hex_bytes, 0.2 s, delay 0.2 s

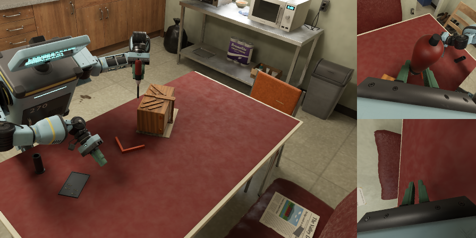R -260 1021 1022, 65 59 -48, -66 75 4, 11. L -140 770 1397, 5 69 -72, -100 0 -7, 33. Base. Camera 1174, 5 59 81, 100 -8 0

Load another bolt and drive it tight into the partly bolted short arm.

8F98B884666E85FA43E6C6D379B74F800800800CB5800800800
